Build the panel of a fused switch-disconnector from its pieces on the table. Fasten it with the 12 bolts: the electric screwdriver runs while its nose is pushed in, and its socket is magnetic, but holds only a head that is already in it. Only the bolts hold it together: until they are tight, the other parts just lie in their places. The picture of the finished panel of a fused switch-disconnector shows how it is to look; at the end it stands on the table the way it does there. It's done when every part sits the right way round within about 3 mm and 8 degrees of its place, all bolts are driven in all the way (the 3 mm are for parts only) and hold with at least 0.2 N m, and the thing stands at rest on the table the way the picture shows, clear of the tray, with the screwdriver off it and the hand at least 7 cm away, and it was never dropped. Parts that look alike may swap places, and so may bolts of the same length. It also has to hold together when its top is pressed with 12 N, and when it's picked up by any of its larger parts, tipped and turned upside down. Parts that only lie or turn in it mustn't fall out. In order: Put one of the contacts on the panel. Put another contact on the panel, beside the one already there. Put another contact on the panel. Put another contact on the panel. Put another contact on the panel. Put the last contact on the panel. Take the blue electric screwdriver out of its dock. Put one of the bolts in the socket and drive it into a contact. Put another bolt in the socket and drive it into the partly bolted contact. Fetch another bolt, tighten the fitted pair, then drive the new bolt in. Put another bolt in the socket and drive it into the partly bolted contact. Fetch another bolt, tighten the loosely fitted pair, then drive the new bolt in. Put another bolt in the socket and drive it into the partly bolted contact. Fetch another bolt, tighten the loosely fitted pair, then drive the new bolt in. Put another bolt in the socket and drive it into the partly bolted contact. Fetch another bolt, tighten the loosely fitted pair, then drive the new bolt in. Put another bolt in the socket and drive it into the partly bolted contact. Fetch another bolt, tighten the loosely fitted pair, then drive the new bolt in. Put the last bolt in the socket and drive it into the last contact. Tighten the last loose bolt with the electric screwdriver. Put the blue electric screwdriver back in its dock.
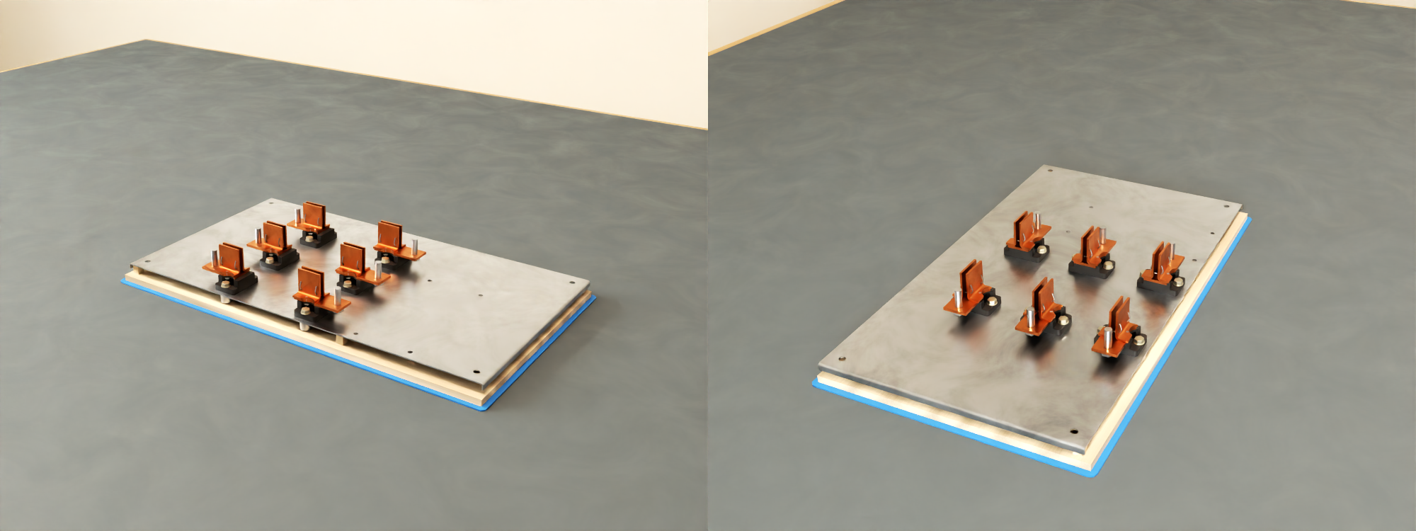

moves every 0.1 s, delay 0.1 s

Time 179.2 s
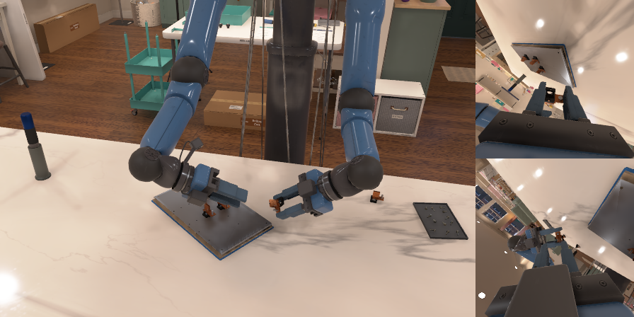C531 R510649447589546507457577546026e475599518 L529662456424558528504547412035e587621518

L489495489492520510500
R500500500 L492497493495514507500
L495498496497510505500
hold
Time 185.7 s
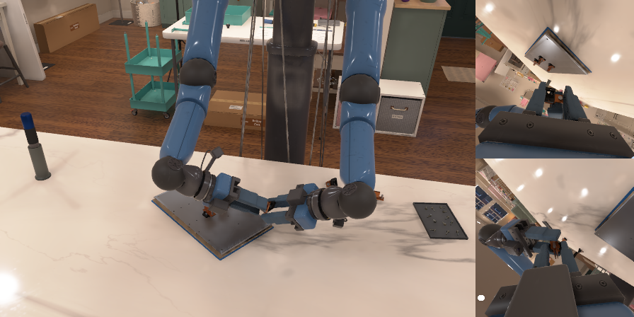C531 R520655448589545506457578546026e480601519 L524660450427549548465533412035e581604496

hold
hold
hold
hold
R500499501500500500497
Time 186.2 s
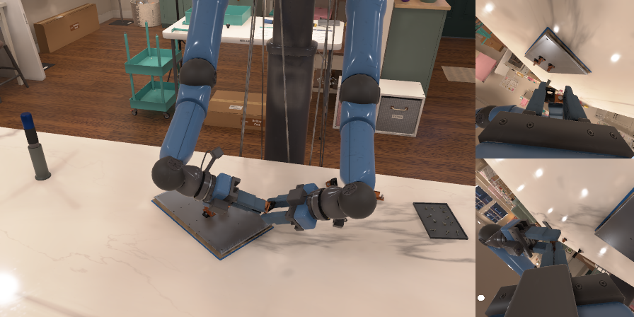C531 R521655448589545506457578546006e480601519 L524660450427549548465533412035e581604496

hold
hold
R500500500500500500506
hold
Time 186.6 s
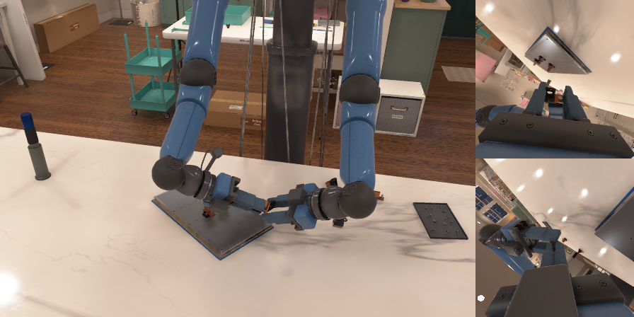C531 R521655448589545506457578546006e480601519 L524660451427549548465533412035e581604496

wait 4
L500499500500500500523
hold
hold
hold
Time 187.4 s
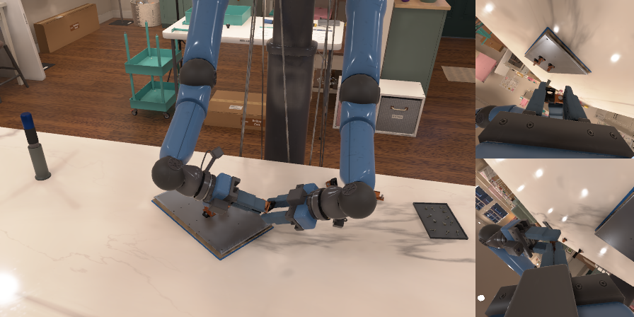C531 R520655448589545506457578546006e480601519 L524660450427549548465533412035e581604496

hold
hold
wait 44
R497498500 L503498499
R490495500 L509494494
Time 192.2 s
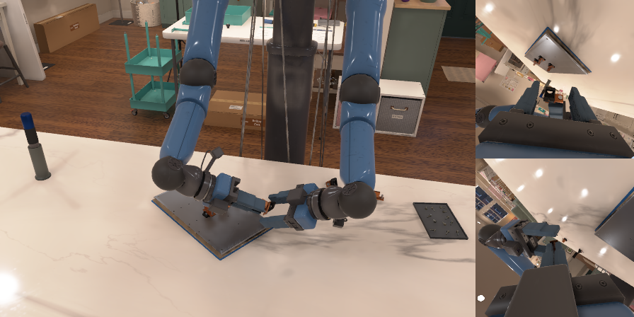C531 R520655448589545506457578546006e480601519 L524659450427549548465533412058e581604496

R482493502503504501500 L516491492499501500504
R477496507507511504500 L521493497495502498500
R475500512510516505500 L523497505491504496500
R476503515512520505500 L521505518487506495500
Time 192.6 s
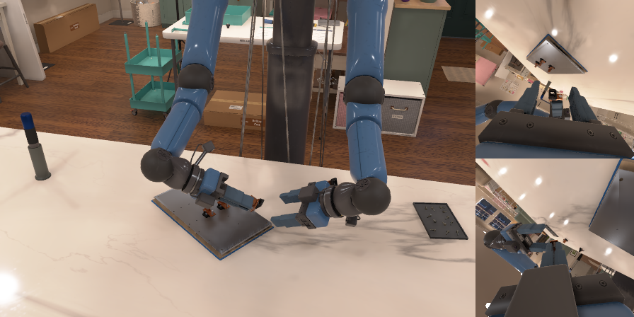C531 R512654450587549500460572556006e477607525 L531657448429553547464529412058e584605497

R477505517513521506500 L518511527484507493500
R476507518513522507500 L518515533482509492500
R473508518515526508500 L520516537479511490500
R470509520518529509500 L523517541478511488500
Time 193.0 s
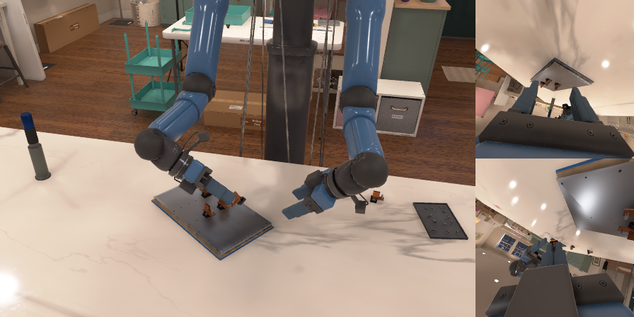C531 R501656457579559482477555580006e477619542 L540662460441572538455511411062e587618514

R468510522518529509500 L526518544478511488500
R468510523518529509500 L528517544480512488500
R467510525518530509500 L529515543483512487500
R467510525519530510500 L530513542485512487500
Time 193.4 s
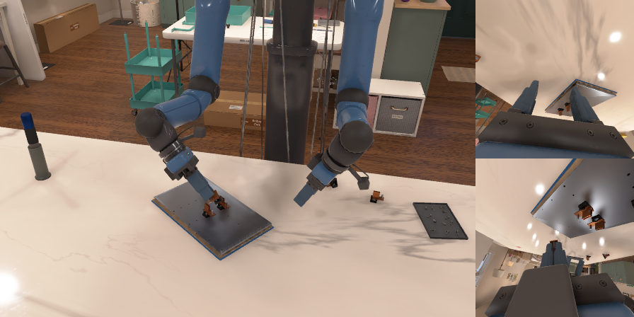C531 R487660467558575470511529595006e480626558 L552669479462590520441493420062e590629541

R466510524519529510500 L530511542487513487500
R466509524519529510500 L530510542489514487500
R467509525519530510500 L531508541491514488500
R470508524517528509500 L531506540493513489500
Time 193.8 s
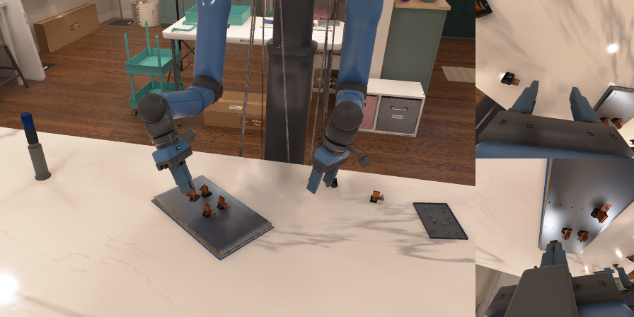C531 R472665478533591473551508586006e482629566 L565674498483598507424492435062e596631566

R475510521514523508500 L529504536495512490500
R481512515511517506500 L524503530496510492500
R490513508507509503500 L517502521497507494500
R496511502 L510502513498505496500
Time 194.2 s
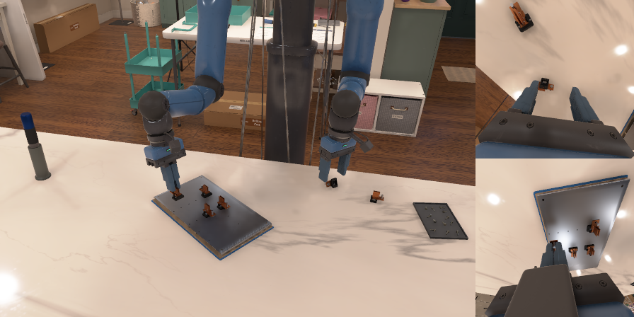C531 R462669486516597483575499567006e483629568 L577676513497600500414498449062e603627586

R499506500
R500502500 L501500501
hold
hold
hold
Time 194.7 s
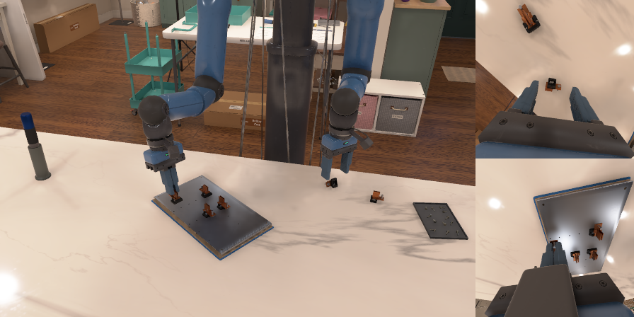C531 R462672487515598484575499566006e483629568 L579676515500600499412499452062e605625590

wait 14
R500500500
R500504500
R500509500
R500512500
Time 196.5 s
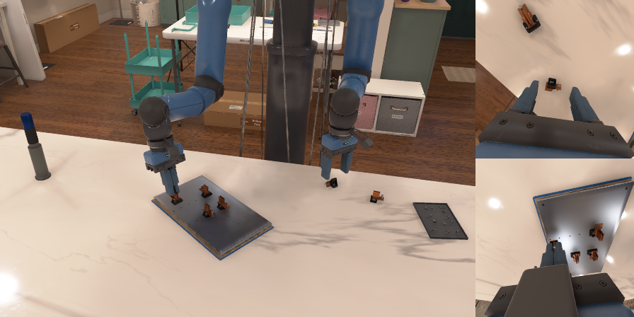C531 R462673486516598484575499566006e483629569 L579676515500600499413499452062e605625590

R500512500
R500510500
R500509501
R500507501
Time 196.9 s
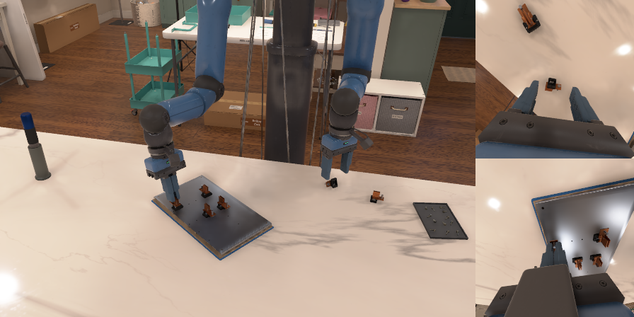C531 R462678486516598484575499566006e483629569 L579676515500600499413499452062e605625590

R499505501
R499503500
R499503500500501500500
hold
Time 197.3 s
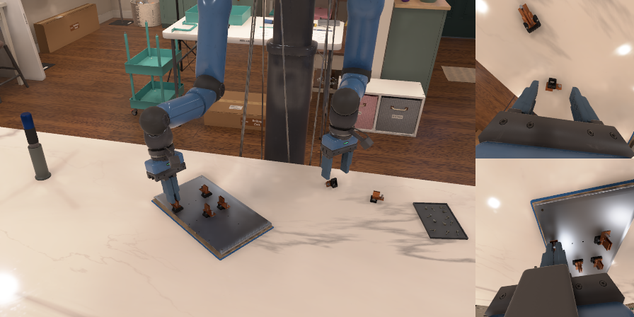C531 R462679487516597484575499566006e483629569 L579676515500600499413499452062e605625590

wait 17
R500502500
R499500500
hold
hold
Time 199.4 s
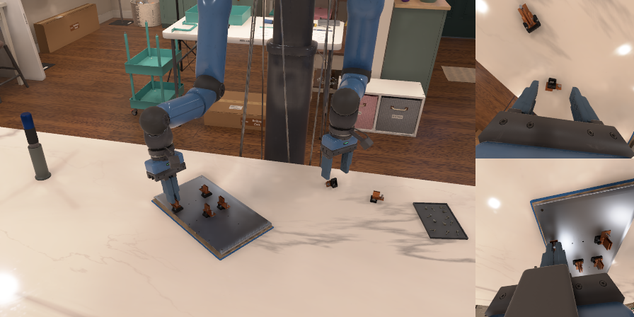C531 R462679487516597484575499566006e483630570 L579676515500600499413499452062e605625590

hold
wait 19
R501500501
hold
hold
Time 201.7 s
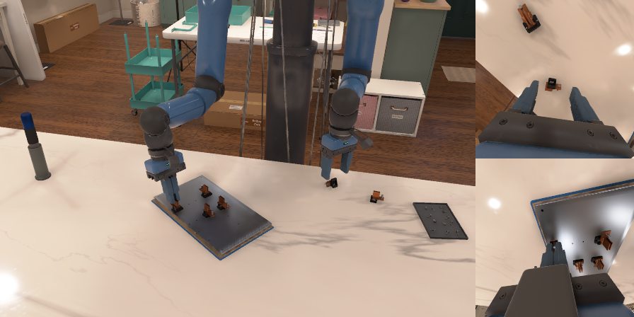C531 R462679487516597484576499566006e483630570 L579676515500600499413499452062e605625590

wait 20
R500500500500500500528
hold
hold
hold
hold
hold
hold
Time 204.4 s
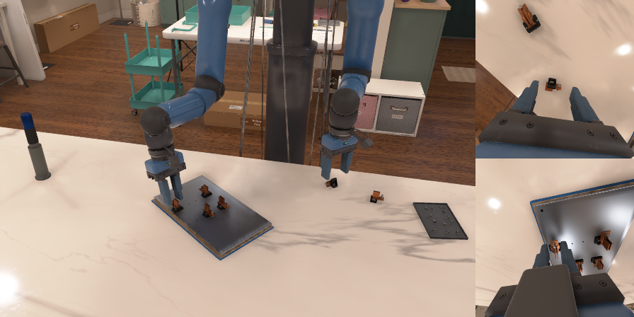C531 R462679487516597484575499566033e483630570 L579676515500600499413499452062e605625590

hold
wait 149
R500495501 L500505500
R500489501 L501513500500501500500
R500484500 L501517500
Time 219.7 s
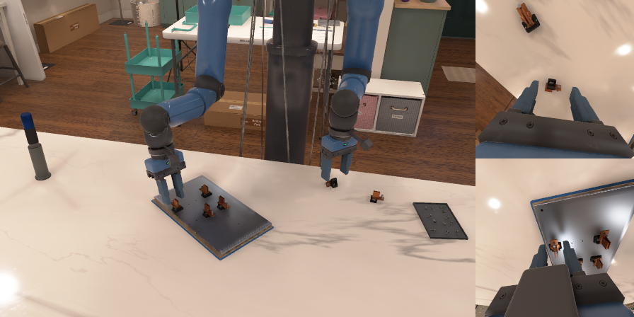C531 R462678487516597484575499566034e483630570 L579677515500600499413499452062e605625590

R501480499 L501519500500501500500
R501481499 L500517500
R500486500 L500514501
R500492500 L500509501
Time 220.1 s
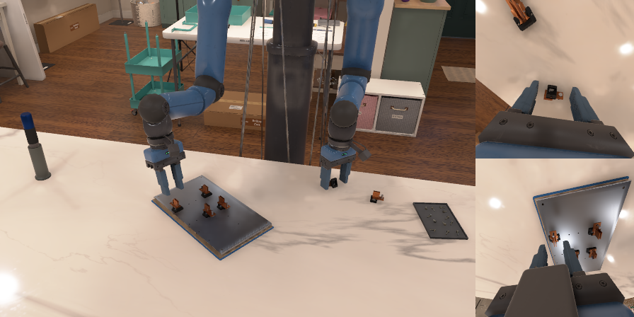C531 R462671487515597483575499566034e483629569 L579685515500600500412500453062e605625590

R500496500
L500500500
L500500500500500500460
L500500500500500500460
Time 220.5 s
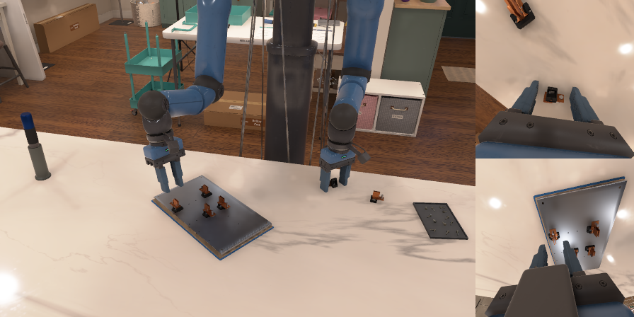C531 R462669487516597484575499566034e483629568 L579687515500600500412500453062e605625591

L500499500500500500460
L500499500500500500460
L500500500500500500460
hold
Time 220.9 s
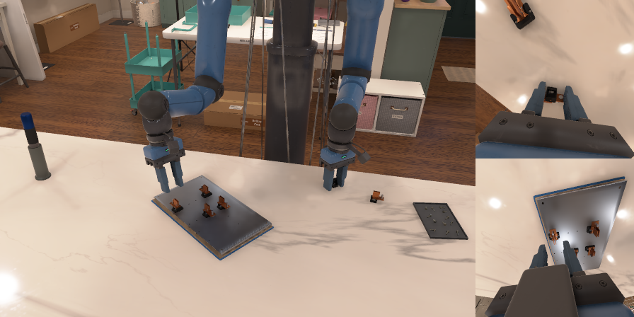C531 R462669487516597484575499566034e483629568 L579687515500600500412500453036e605625590

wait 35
R503499501500500498492 L500497500
R511497502499500494500 L500488500
R520495505498501488500 L497479499500500501500
R530492507497501483500 L492473497499498504500
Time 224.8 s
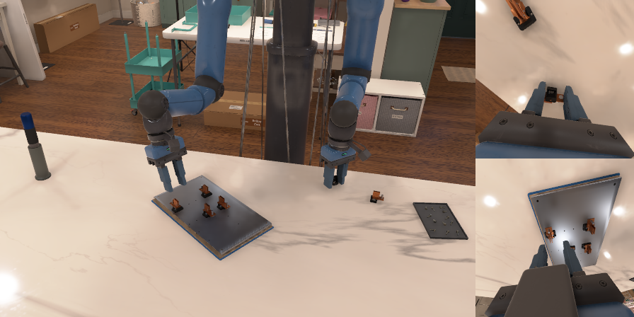C531 R465668487522596483575495565034e483629569 L579684515500600499412499453036e605625591

R539490509496502478500 L483472493498495510500
R545488511496502474500 L471477487497491518500
R548486512495502472500 L460482481496488525500
R550483512495502471500 L454485477495486529500
